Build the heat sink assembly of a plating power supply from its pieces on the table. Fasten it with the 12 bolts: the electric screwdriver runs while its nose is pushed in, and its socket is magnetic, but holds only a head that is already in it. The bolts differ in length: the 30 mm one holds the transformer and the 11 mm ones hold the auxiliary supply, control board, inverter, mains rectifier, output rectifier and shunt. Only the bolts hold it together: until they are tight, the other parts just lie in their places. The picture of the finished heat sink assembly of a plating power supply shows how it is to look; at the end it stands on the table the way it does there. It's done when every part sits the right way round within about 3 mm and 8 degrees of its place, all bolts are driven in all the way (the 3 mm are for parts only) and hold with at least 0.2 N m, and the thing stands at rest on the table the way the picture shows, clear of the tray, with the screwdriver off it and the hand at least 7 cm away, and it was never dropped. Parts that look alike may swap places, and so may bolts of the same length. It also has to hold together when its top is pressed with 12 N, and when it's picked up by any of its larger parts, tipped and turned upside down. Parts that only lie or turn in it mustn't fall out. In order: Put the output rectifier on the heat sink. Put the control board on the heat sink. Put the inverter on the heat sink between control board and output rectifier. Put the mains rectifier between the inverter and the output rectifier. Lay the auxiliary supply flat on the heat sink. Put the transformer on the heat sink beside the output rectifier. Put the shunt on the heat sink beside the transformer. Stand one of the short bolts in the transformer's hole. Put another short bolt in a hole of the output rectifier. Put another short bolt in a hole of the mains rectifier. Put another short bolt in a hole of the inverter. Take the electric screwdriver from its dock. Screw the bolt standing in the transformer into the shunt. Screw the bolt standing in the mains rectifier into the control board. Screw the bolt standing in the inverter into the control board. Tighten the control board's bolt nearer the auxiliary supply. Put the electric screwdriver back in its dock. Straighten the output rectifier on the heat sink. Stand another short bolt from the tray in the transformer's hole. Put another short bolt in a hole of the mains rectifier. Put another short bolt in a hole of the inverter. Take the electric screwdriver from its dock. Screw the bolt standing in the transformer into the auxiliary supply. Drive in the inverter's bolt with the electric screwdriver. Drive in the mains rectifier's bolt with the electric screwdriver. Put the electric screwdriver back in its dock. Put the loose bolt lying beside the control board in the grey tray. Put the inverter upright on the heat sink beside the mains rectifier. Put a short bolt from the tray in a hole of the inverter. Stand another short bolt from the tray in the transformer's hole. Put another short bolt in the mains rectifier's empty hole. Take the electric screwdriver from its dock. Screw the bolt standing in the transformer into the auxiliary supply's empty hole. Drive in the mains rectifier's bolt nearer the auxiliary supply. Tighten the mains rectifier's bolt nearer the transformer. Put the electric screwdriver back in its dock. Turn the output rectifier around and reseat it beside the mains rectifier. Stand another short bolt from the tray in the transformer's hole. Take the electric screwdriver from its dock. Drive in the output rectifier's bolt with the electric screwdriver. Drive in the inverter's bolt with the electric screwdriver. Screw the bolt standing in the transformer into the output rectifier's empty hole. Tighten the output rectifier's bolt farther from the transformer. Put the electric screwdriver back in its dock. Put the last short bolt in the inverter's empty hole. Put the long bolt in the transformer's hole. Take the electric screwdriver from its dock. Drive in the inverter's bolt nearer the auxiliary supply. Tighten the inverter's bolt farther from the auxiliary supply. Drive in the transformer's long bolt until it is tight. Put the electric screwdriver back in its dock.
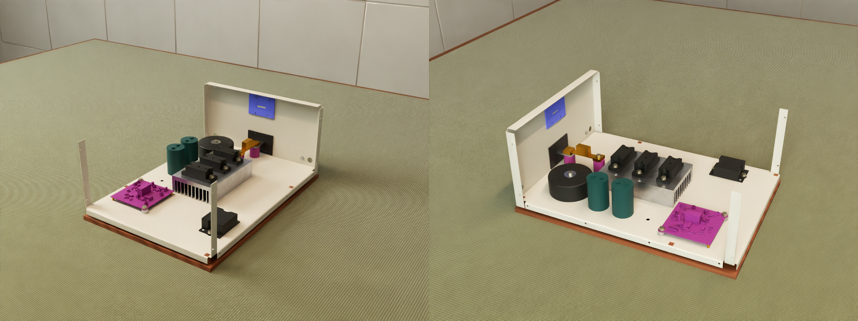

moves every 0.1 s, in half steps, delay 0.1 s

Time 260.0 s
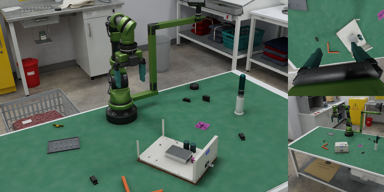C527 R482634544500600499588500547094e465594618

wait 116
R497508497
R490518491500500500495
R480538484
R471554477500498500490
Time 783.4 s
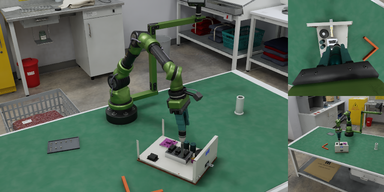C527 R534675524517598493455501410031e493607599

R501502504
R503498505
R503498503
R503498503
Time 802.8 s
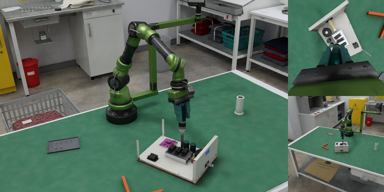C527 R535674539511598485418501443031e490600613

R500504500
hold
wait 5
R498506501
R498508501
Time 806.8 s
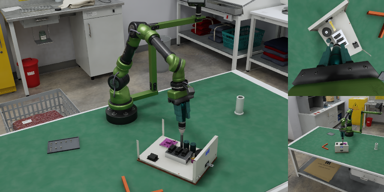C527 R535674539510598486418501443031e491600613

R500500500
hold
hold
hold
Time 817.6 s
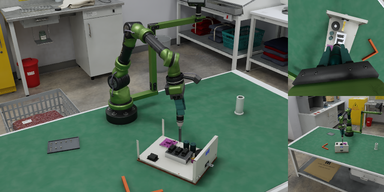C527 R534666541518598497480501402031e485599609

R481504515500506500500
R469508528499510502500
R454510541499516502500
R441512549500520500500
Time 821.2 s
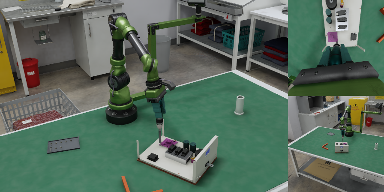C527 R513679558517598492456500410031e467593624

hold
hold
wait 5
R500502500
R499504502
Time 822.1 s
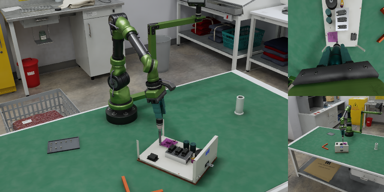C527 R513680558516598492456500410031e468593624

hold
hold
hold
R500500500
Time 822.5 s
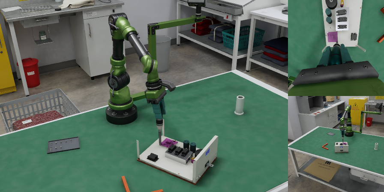C527 R513681558517598492456500410031e468593624

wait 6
R500504500
R498506499
R498508499
R498510499
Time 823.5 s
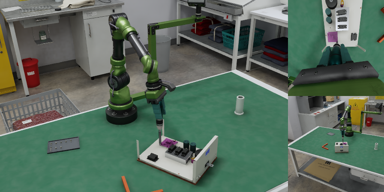C527 R513681558517598492456500410031e468593624

R502510501499500502500
hold
hold
hold
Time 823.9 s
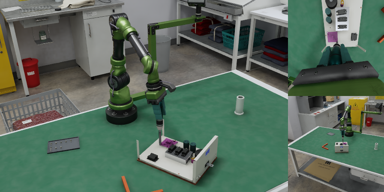C527 R513681558516598492456500410031e468593624

hold
hold
hold
hold
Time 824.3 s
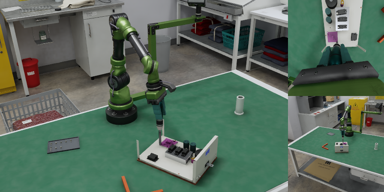C527 R513681558516598492456500410031e468593624

hold
hold
hold
hold
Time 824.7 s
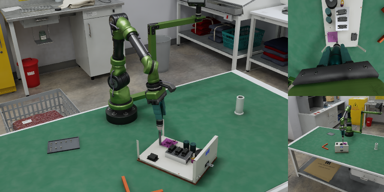C527 R513681558516598492456500410031e468593624

hold
hold
hold
hold
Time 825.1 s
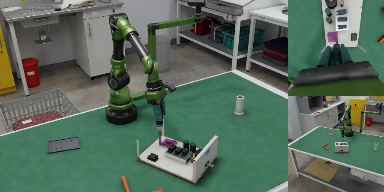C527 R513682558516598492456500410031e468593624

R499502502
R499498502
hold
R500500500
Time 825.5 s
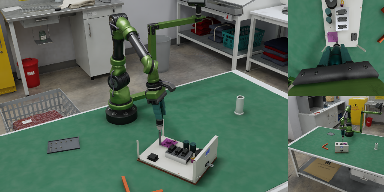C527 R513681558516598492456500410031e468593624

hold
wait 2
R500496500
R500486500
R500478500
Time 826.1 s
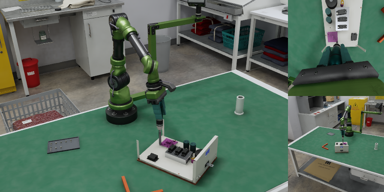C527 R513681558516598492456500410031e468593624

hold
hold
hold
hold
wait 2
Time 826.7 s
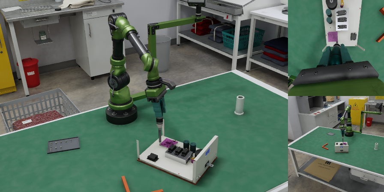C527 R513679558516598492456500410031e467593625

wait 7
R500496500
R500490500
R501486498
R502484499500502500500
R505484497500504500500
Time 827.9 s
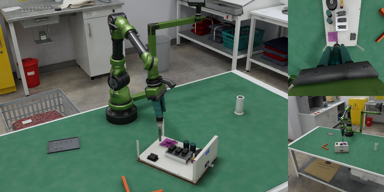C527 R513677558516598492455500410031e467593625

R511482493500508500500
R514484488500516500500
R520482481500522500500
R526480476500526500500
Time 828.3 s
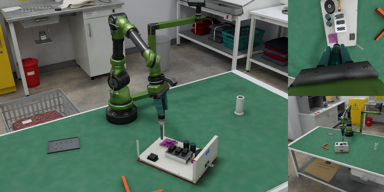C527 R515674556515598491448500415031e468593624

R529480473500530500500
R531480472500530500500
R530480476500530500500
R528482477500528500500
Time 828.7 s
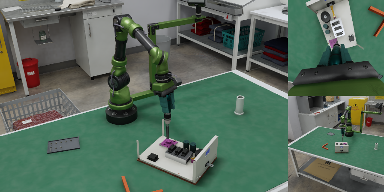C527 R522669550513598488431500428031e473594621

R525484478500526500500
R520486483500520500500
R512490489498514499500
R506494493498508499500
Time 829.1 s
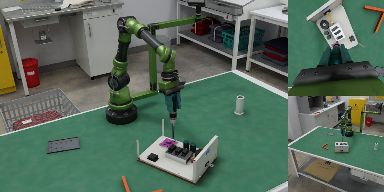C527 R527666546511599486419500441031e478595618

R503498497500504500500
hold
hold
hold
hold
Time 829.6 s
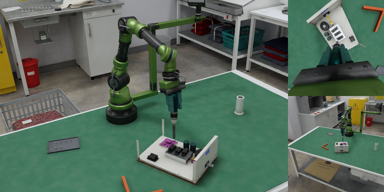C527 R527666545510598486418500443031e479596618

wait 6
R498502499
R499508498
R501518496
R501524496
R501520496
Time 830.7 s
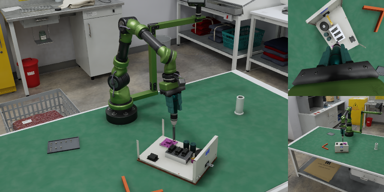C527 R527668545510598486418500443031e480596617

R501514496
hold
hold
hold
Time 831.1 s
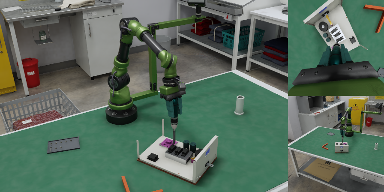C527 R527672544510598486418500443031e481596616

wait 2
R501500498
R501504498
R500506500
R500504500
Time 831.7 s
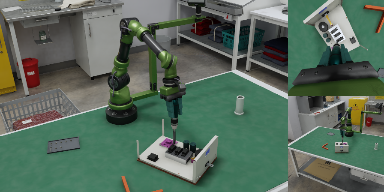C527 R527673544510598486418500443031e481596616

R500504500
R500504500
R500504500
hold
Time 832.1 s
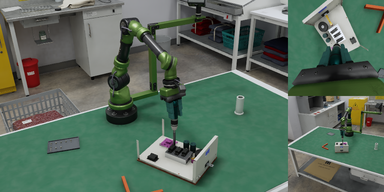C527 R527674544510598486418500443031e481597616

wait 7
R499504502
R499506502
R502508501
hold
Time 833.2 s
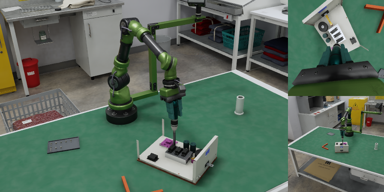C527 R527674544510598485418500443031e481596616

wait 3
R500504500
R500502500
hold
hold
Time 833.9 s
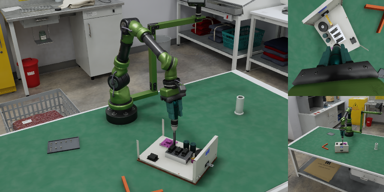C527 R528674544510598486418500443031e482597616

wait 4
R501502502
R503502505
hold
R499502502
R498500501
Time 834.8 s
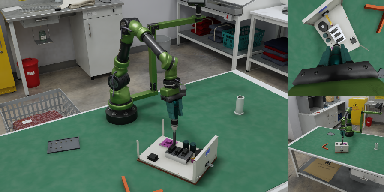C527 R528674544510598485418500443031e481597616

R498500499
R499500498
hold
R501500498
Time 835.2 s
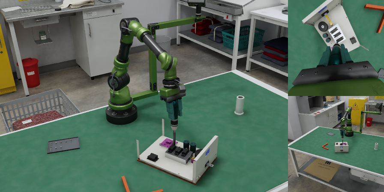C527 R527674544510598486418500443031e481596616

R502500499
R504500499
R504500501
hold
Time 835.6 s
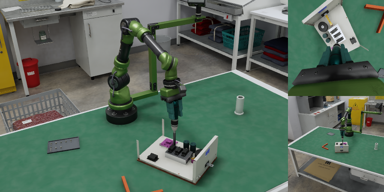C527 R528674544510599486418500443031e482597616

R499500502
hold
R499500502
hold
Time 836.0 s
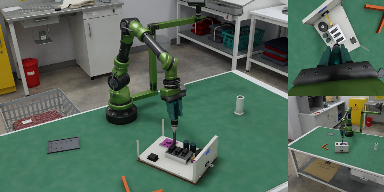C527 R528674544510598485418500443031e482597616

hold
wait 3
R501500498502496499500
R502502499502480499500
R505502504500468500500
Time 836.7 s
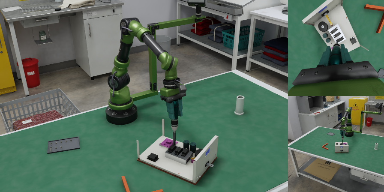C527 R528674544510598486418500442031e482597616

R506502502500462500500
R504502501501460498500
R502500501501460496500
R505500504499462498500
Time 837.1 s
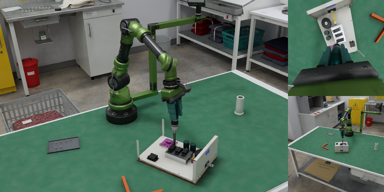C527 R528674544512599489436500423031e481597614

R503500503499462498500
R500500500501462498500
R501498502500462500500
R501500502500462500500
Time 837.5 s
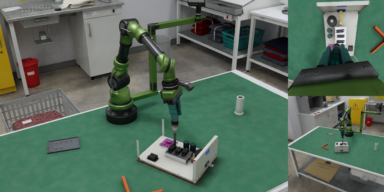C527 R529674545516598493461500408031e481597613

R501500504500460500500
R500502500502460499500
R497500503501462498500
R498502501501466498500
